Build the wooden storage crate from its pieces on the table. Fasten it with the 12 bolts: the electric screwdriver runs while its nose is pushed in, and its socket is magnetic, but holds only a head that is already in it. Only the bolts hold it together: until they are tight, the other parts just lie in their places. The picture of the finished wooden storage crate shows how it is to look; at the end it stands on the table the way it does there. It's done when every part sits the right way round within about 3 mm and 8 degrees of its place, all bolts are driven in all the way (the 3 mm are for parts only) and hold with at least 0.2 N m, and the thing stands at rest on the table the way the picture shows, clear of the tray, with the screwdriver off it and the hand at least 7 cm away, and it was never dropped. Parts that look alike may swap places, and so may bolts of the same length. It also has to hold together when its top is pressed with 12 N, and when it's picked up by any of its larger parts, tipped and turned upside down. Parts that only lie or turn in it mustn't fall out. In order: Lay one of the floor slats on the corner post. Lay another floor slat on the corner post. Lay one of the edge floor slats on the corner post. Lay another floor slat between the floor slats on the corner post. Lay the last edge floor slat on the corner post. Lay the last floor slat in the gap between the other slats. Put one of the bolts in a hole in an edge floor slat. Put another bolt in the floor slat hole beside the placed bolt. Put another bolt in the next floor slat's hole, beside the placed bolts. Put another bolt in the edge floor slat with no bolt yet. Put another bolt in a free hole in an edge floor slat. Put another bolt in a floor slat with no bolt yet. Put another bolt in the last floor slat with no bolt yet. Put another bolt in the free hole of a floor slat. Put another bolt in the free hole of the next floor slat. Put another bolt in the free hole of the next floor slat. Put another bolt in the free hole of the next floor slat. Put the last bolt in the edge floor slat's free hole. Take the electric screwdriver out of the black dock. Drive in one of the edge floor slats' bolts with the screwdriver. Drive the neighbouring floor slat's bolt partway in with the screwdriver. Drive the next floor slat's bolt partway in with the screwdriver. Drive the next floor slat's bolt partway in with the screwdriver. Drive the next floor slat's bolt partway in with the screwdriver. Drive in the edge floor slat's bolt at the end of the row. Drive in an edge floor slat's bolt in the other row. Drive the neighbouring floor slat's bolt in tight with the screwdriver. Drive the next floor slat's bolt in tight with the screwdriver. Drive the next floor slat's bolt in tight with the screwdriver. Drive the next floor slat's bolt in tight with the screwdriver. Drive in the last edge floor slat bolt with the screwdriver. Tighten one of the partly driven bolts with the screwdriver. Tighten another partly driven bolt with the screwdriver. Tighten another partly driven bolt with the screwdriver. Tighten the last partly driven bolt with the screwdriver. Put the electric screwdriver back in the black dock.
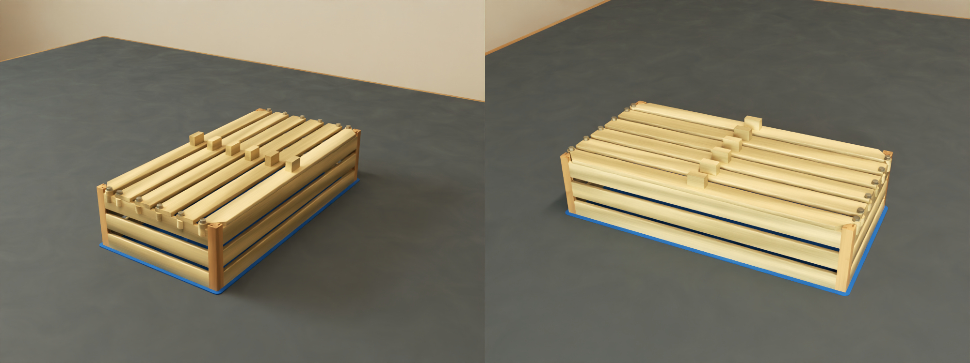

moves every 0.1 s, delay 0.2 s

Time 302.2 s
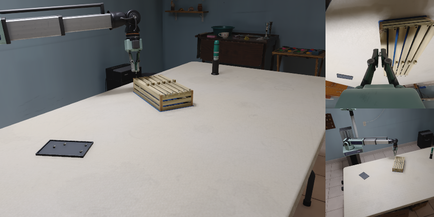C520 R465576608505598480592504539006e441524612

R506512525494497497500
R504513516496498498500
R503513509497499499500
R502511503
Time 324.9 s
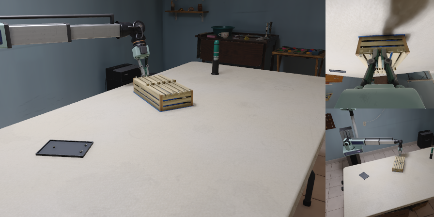C520 R474587624516592463590501544006e445536632

hold
hold
hold
hold
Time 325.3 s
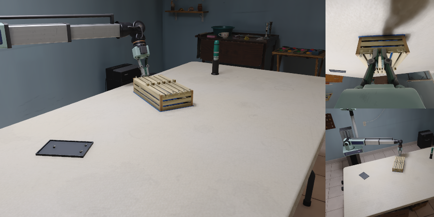C520 R474587624516592463590501544006e445536632

hold
hold
hold
hold
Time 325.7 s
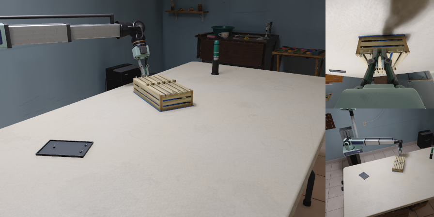C520 R474587624516592463590501544006e445536632

hold
hold
R500500500500500500514
R500500500500500500505
